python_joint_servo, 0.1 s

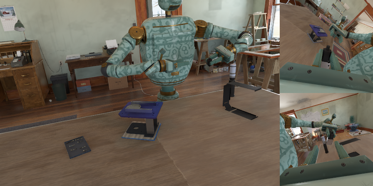R joints 39 50 -47 116 150 -48 -66, 399 -56 298, 0 100 0, 100 0 0, 54. L joints 66 60 -70 114 148 -48 -33, 426 93 288, 1 -95 -31, -91 -14 39, 24. Torso joints 330. Base. Camera 1406 -572 537, -91 22 -34, 27 96 -9
right.servo_j([0.673, 0.875, -0.813, 2.027, 2.621, -0.834, -1.149])
right.gripper.move(0.054)
left.servo_j([1.150, 1.050, -1.227, 1.997, 2.588, -0.833, -0.571])
left.gripper.move(0.024)
torso.move(0.330)
base.move(0.000, 0.000, 0.000)

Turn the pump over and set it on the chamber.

right.servo_j([0.673, 0.863, -0.813, 2.030, 2.603, -0.824, -1.139])
left.servo_j([1.027, 0.961, -1.110, 2.056, 2.568, -0.713, -0.820])
left.gripper.move(0.000)
